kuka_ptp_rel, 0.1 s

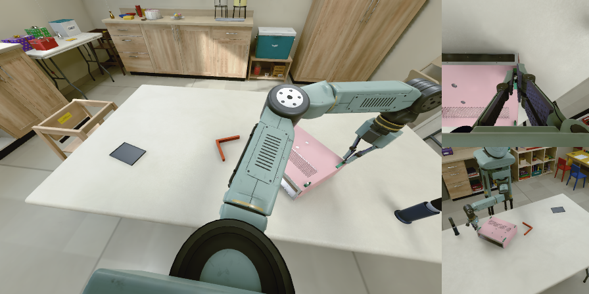R joints 11 105 94 71 71 97 -27, 634 -427 131, -7 9 -99, -81 -58 0, 5. Torso joints 608. Base. Camera 233 11 574, 65 9 -75, 13 -99 0

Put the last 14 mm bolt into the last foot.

PTP_REL {A1 -0.04, A2 -0.05, A3 0.02, A4 0.24, A5 0.02, A6 -0.11, A7 -0.19}
GRIP(0.1)
